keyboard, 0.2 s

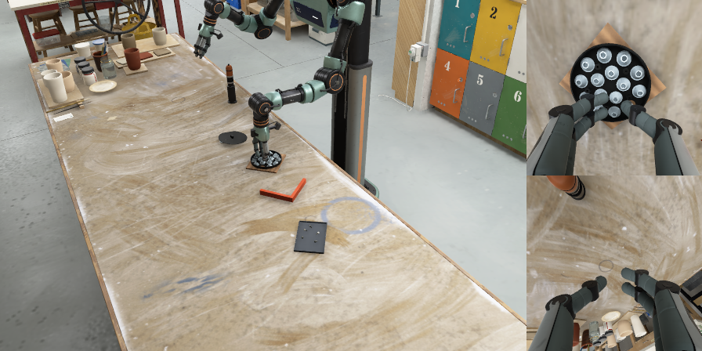R -347 853 2279, -37 93 -8, -36 -22 -91, 20, tips 0 -19 146, 12 18 147, -12 18 147. L -67 1061 1681, -3 100 8, 39 8 -92, 17, tips 0 18 146, 12 -16 146, -12 -16 146. Base. Camera 1108, -3 57 82, 100 6 0

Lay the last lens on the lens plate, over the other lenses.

R> z74 thumb 0 -34 0 index 0 33 0 middle 0 34 1
